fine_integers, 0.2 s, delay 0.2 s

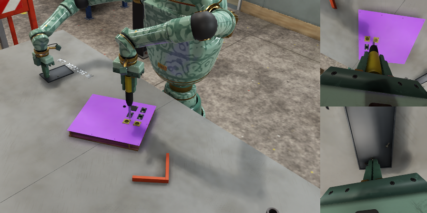R 515 -467 15, 0 0 -100, -10 99 0, 2. L 446 100 204, -1 0 -100, 41 -91 0, 30. Base. Camera 1139 922 972, -57 -53 -63, -71 71 4
51450,-46724,1513,1597,-31374,-2,164,44566,10047,20426,-30711,-6593,151,2979,0,0,0

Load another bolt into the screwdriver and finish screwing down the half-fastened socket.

51393,-46776,1245,1606,-31378,14,36,44502,10078,19669,-30701,-6585,150,1998,1,-14,1
